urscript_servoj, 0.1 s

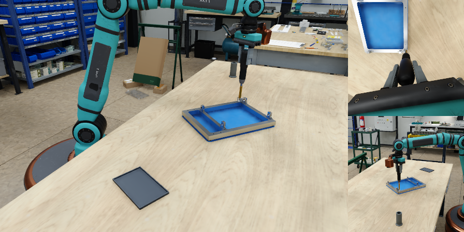R joints -20 12 84 0 85 -35, 735 251 217, -1 -1 -100, -83 56 1, 35. Base. Camera 826 -944 518, -30 85 -44, 94 33 0
servoj([-0.3573, 0.2075, 1.4601, -0.0006, 1.4797, -0.6140])
rq_move(174)
set_base([0.000, 0.000, 0.0000])

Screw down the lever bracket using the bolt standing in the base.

servoj([-0.3583, 0.2076, 1.4608, -0.0012, 1.4779, -0.6126])
rq_move(255)
set_base([0.000, 0.000, 0.0001])
